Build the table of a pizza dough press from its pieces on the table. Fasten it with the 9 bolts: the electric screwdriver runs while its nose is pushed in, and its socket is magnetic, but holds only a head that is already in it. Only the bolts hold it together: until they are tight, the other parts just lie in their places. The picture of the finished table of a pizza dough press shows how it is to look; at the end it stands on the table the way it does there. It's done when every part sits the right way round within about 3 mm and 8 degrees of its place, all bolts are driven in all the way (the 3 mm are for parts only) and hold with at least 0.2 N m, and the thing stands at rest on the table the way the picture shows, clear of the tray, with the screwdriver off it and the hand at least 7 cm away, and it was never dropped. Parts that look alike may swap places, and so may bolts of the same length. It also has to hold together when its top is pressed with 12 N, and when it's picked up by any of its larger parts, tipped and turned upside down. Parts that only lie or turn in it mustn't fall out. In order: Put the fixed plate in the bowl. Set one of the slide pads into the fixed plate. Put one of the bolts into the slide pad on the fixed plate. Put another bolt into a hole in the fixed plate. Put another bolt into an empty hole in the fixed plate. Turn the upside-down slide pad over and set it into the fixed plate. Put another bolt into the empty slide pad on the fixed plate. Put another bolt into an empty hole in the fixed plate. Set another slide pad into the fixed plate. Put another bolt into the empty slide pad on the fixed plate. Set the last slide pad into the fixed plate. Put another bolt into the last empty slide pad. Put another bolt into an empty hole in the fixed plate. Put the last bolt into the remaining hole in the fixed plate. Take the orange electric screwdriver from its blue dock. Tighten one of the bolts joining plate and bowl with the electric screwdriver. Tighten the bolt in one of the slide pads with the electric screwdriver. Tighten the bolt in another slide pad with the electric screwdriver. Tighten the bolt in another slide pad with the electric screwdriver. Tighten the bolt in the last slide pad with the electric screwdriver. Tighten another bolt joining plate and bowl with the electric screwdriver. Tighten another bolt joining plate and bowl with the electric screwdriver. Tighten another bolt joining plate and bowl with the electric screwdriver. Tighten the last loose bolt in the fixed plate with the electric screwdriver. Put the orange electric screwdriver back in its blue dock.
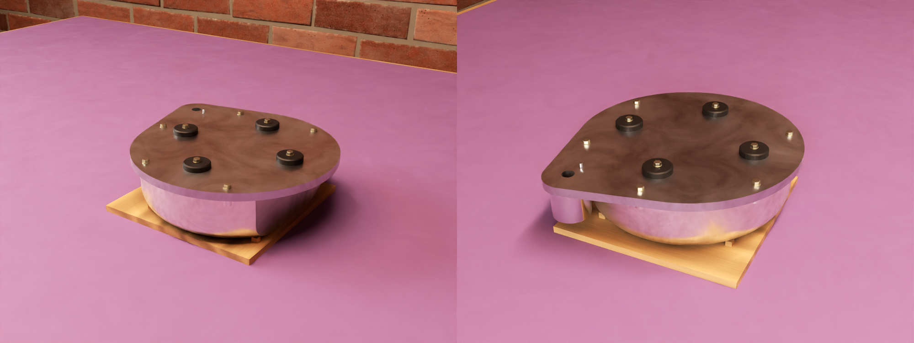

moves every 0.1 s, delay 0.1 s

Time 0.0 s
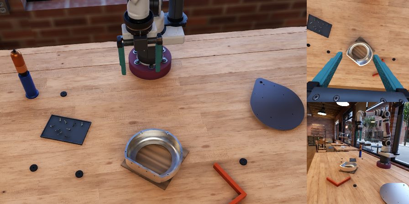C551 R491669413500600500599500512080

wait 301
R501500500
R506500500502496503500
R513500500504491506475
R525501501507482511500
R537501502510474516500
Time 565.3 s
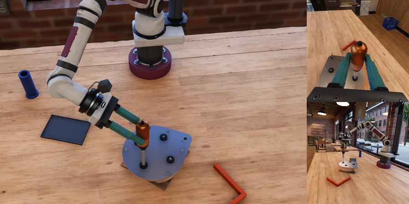C551 R495689373583549473470499405035

hold
R501504500
hold
R501504500
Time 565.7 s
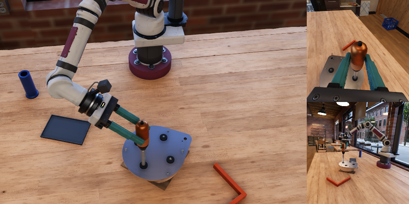C551 R495689373583549473470499405035

hold
hold
hold
R501504500
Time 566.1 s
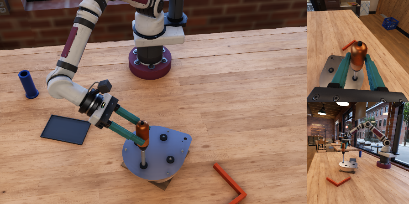C551 R495689373583549473470499405035

hold
hold
hold
R501504500
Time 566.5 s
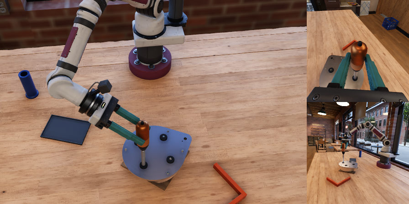C551 R495690373583549473470499405035

hold
hold
R500504500
hold
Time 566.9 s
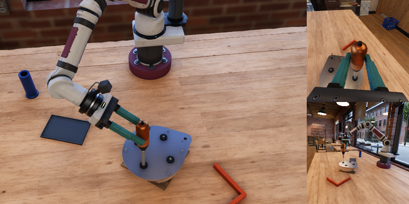C551 R495690373583549473470499405035

hold
R501504500
hold
R501504500
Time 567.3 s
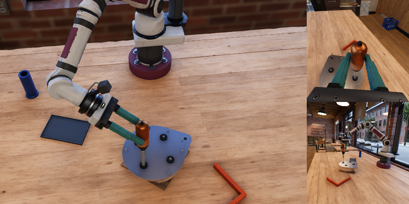C551 R495690373583549473470499405035

hold
hold
R501504500
hold
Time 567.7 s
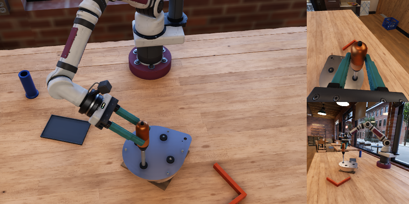C551 R495690373583549473470499405035

hold
R501504500
hold
hold
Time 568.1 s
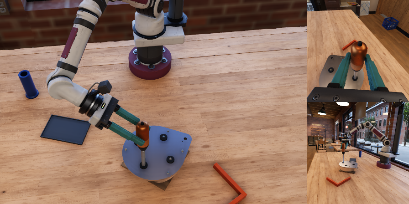C551 R495690373583549473470499405035

hold
hold
R501504500
hold
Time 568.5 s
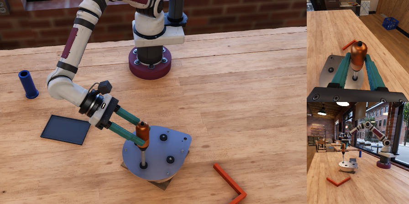C551 R495690373583549473470499405035

hold
hold
hold
hold
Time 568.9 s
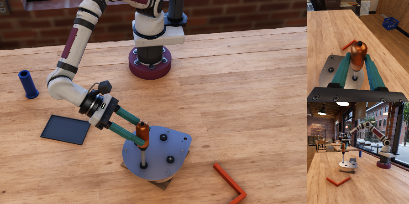C551 R495690373583549473470499405035

hold
R500501500
R500497501
R500491504
R498487509
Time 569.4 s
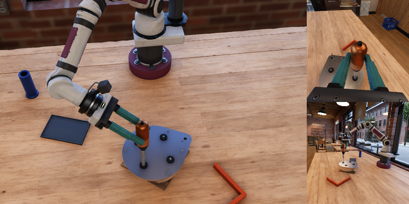C551 R495689374583549473470499405035

R496486519
R494490526
R493494530
R494496529
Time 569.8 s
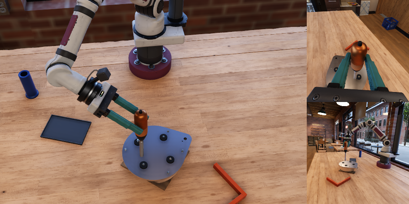C551 R493685382582550472469499405035

R496498522
R497499513
R499500506
hold
